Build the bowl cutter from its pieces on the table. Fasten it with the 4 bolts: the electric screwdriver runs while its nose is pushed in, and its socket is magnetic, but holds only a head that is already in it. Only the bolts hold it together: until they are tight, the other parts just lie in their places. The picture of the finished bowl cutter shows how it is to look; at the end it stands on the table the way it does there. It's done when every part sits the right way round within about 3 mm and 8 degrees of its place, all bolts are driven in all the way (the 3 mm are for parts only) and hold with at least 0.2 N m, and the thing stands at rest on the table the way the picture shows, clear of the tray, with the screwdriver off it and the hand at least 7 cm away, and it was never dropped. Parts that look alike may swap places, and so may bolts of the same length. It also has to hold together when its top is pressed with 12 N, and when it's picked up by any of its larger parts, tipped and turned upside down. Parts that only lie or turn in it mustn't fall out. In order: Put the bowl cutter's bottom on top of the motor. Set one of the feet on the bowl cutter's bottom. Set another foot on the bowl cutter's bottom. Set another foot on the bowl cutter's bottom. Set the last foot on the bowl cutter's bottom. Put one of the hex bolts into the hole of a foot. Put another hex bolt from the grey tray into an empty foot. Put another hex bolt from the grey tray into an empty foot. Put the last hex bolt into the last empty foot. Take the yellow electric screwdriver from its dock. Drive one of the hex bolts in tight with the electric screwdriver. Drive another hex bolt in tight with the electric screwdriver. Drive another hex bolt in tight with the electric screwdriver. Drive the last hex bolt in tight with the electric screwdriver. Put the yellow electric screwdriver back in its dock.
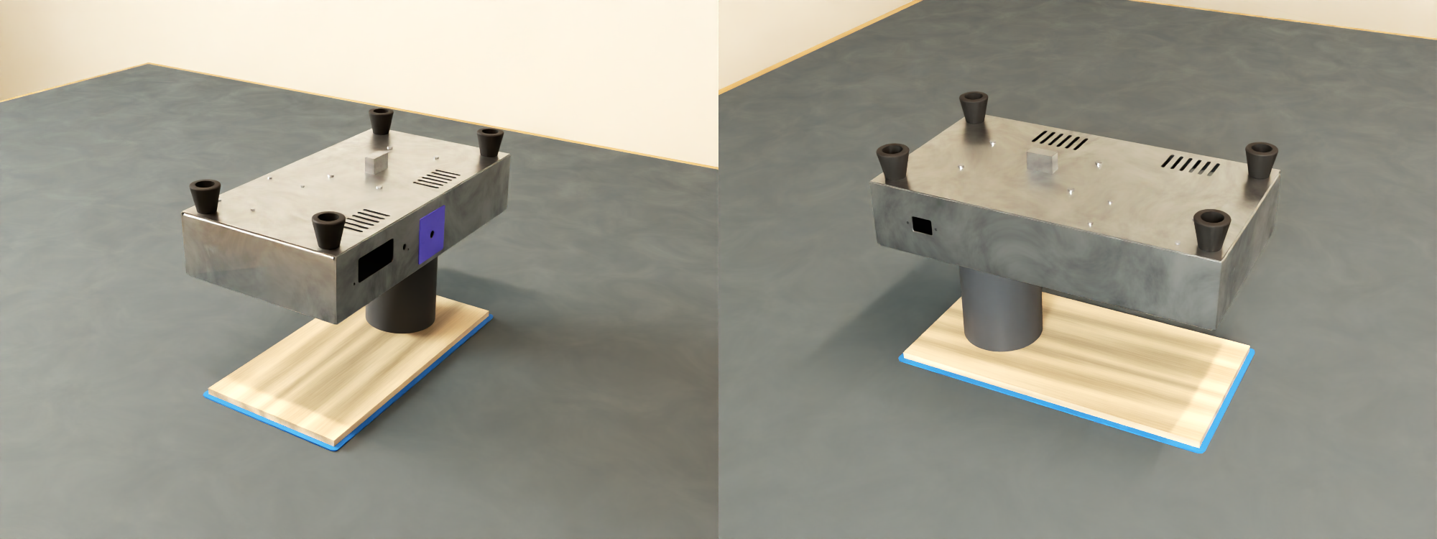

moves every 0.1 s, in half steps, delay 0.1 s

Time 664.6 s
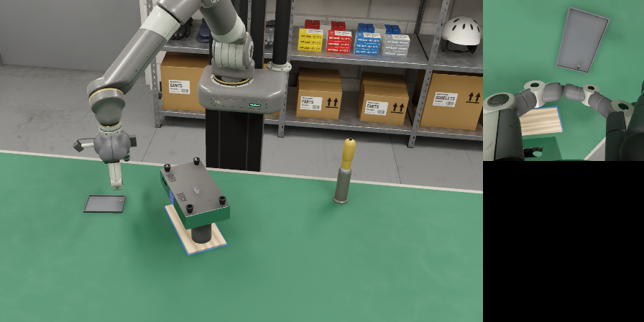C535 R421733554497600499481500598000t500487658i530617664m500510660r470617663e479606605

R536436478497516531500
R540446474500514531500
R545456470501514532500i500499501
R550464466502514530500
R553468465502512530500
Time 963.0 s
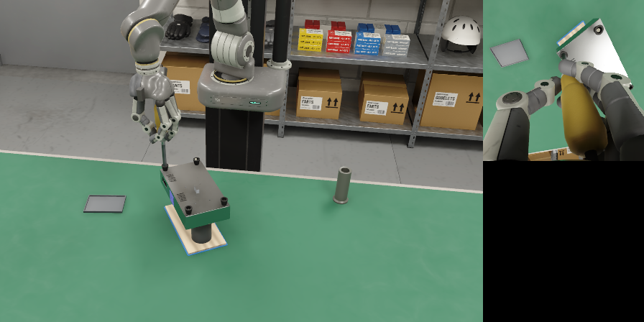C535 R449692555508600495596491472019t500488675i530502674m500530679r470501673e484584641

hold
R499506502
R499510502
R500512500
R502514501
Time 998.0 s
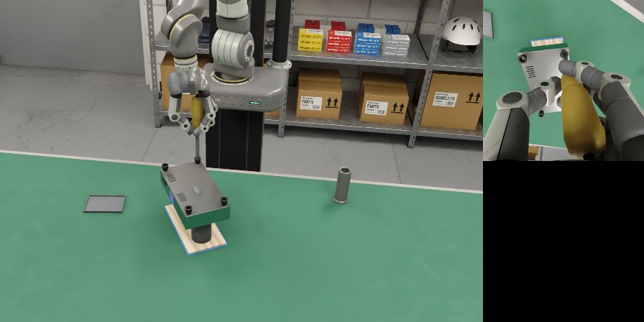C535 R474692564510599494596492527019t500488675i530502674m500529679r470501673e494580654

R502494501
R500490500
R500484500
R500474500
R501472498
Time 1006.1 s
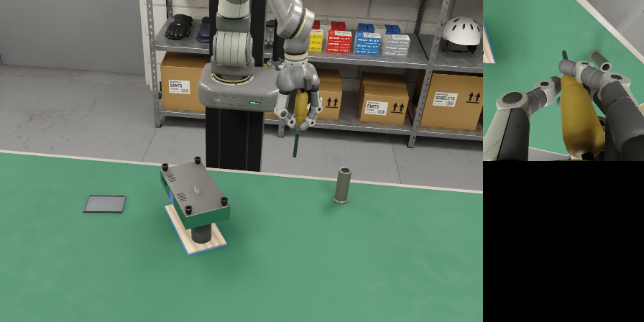C535 R548689567510599496589492545019t500488676i530502674m500529679r470501673e503579654

R599506504500492500500
R600508507501492498500
R593510507499494497500
R584512506499496497500
R569516506
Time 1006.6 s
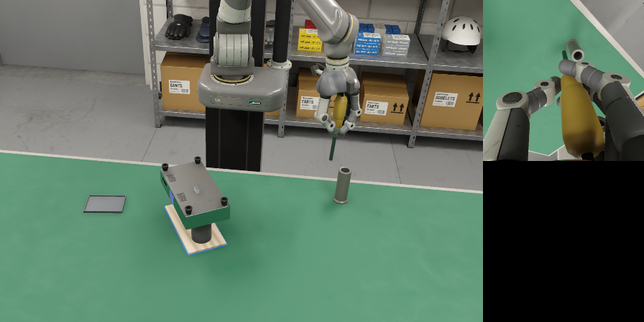C535 R575691569511599497586493550019t500488676i530502674m500529679r470501673e507583640

R553520505
R531518503
R509514501
R499510502
hold
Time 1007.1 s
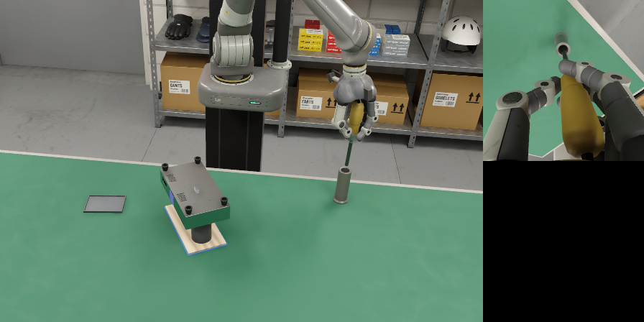C535 R585697569511599497586492551019t500488676i530502674m500529679r470501673e511586632

hold
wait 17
R500500500
R500506500499500502500
R500518500
R502530501
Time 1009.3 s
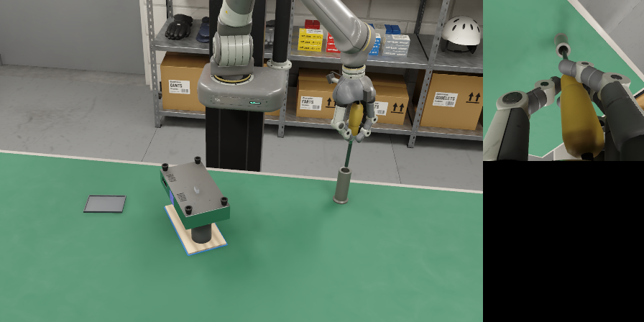C535 R585698569511599496586492551019t500488676i530502674m500529679r470501673e511586632

R499540502
R499548502497500501500
R499554502
R499554502
R497552501
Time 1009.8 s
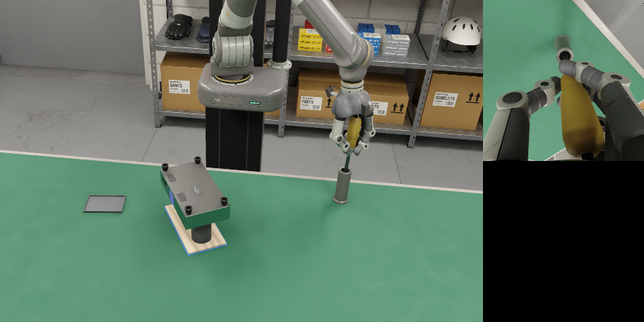C535 R586710570510599495586494551019t500488676i530502674m500529679r470501673e514589627

R499546502
R499540502
R498532499
R498526499
R499522502
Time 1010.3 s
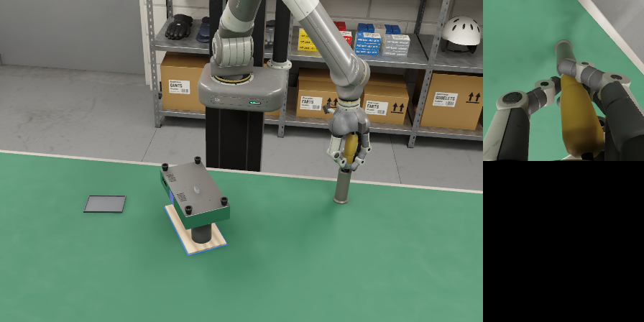C535 R585723570510599495586494551019t500488676i530502674m500529679r470501673e517592620

R499516502
R500508500
R500502500
hold
hold
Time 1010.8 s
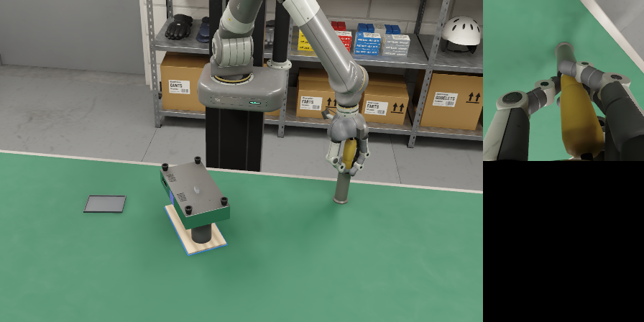C535 R585727570510599495586494551019t500488676i530502674m500529679r470501673e518594619

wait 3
R501502498t500509497i500502501m500482495
Rt500501500i500501500m500499500
Rt500499500i500502500m500501500r500502500
Rt500498499i500504500m500503499r500503500
Rt500497499i500505501m500503499r500505500
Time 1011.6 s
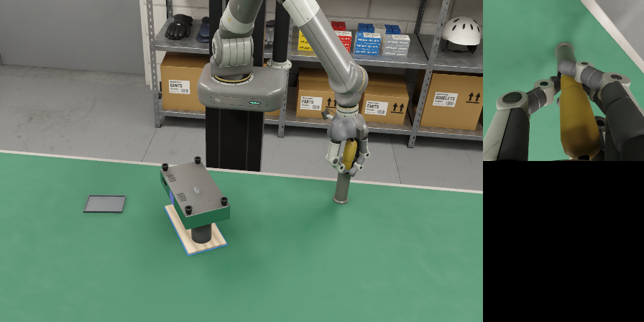C535 R585727570510599495586493551022t500486676i530501673m500531680r470501673e518594618

Rt500490499i500514502m500506499r500513502
Rt500482500i500522504m500511499r500521504
Rt500485500i500526505m500507499r500520504
Rt500491500i500530506m500502499r500515503
Ri500530505m500497500
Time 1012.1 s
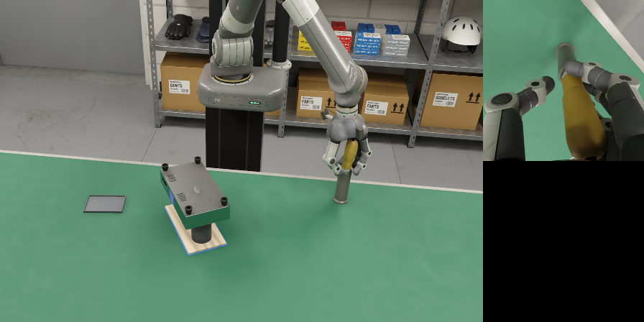C535 R585727570510599495586494551046t500472676i530514674m500541678r470520676e517594618

Rt500492500i500532501m500504500r500512501
Rt500490500i500512500m500506500r500512500
Ri500498499m500504500r500510500
Ri500491500m500499500r500505500
Ri500492500m500495500
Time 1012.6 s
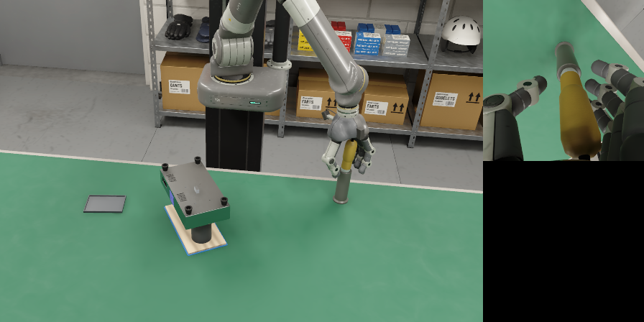C535 R585727570511599495586493551059t500461676i530546678m500544678r470536678e518594618

Rm500495500
hold
hold
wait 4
R500494500
R502486501
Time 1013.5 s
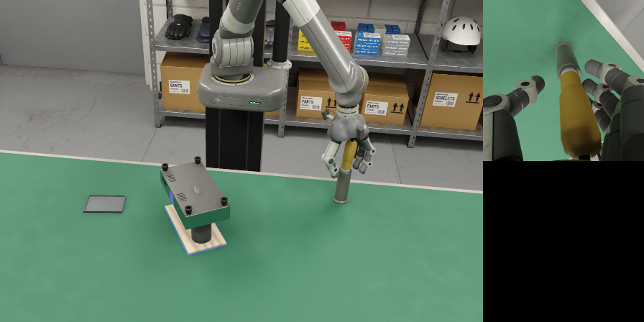C535 R585727570511599495586493551057t500459676i530539678m500539678r470538678e518594618

R502474501
R500458500
R498438499
R498420499
R498410499
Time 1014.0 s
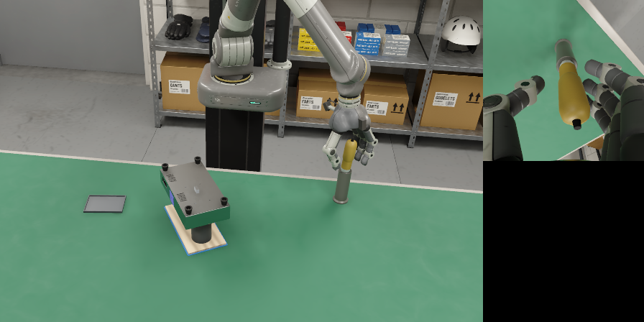C535 R585717570511599495586493551057t500459676i530539678m500539678r470538678e515590623

R500406500
R498410499
R497416501
R499428502
R499442502
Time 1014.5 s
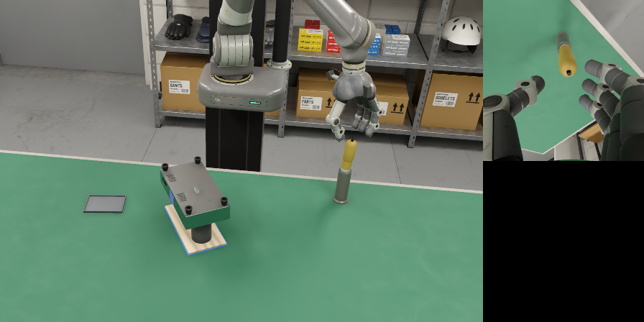C535 R585693570511599494586494551057t500459676i530539678m500539678r470538678e510585635

R499460502
R500474500
R500486500
R500494500
hold
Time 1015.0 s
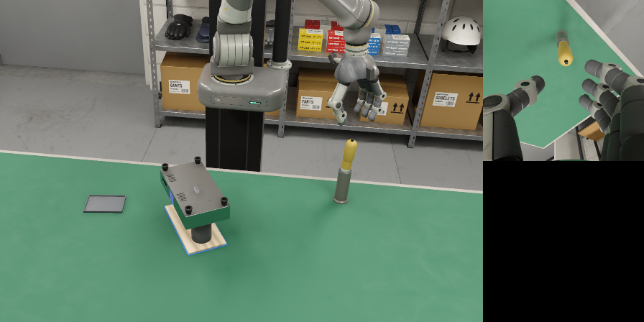C535 R585682570511599495586494551057t500459676i530539678m500539678r470538678e509583639

hold
hold
hold
hold
hold
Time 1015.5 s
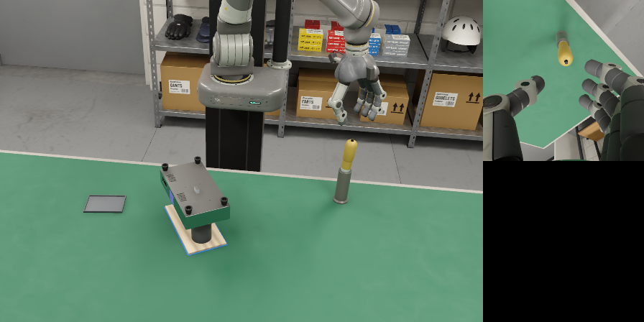C535 R585682570510599495586494551057t500459676i530539678m500539678r470538678e509583639

hold
hold
hold
hold
hold
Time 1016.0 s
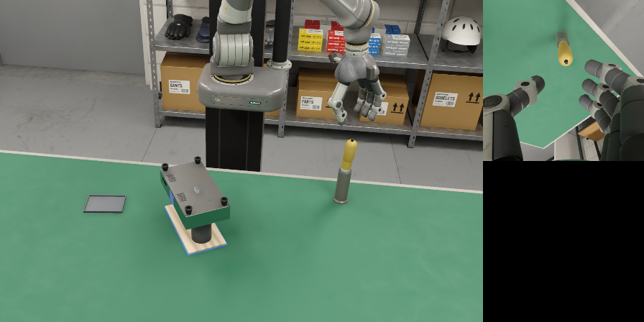C535 R585682570510599495586494551057t500459676i530539678m500539678r470538678e509583639

done
